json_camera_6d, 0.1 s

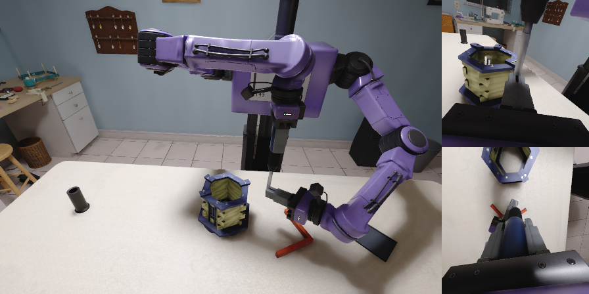R 149 -9 552, 1 83 56, 8 -56 82, 34. L 152 140 646, -77 -24 58, 63 -43 65, 2. Base. Camera 620, 1 -83 -56
{"right": {"position": [0.149, -0.009, 0.552], "rotation": [-0.997, -0.031, 0.071, 0.077, -0.563, 0.823], "gripper": 0.034}, "left": {"position": [0.152, 0.140, 0.646], "rotation": [-0.093, -0.869, -0.485, 0.625, -0.430, 0.651], "gripper": 0.002}, "base": [0.000, 0.000, 0.000]}

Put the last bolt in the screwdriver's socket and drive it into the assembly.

{"right": {"position": [0.149, -0.009, 0.552], "rotation": [-0.997, -0.028, 0.074, 0.077, -0.558, 0.826], "gripper": 0.025}, "left": {"position": [0.150, 0.139, 0.646], "rotation": [-0.034, -0.850, -0.525, 0.625, -0.428, 0.652], "gripper": 0.003}, "base": [0.000, 0.000, 0.000]}
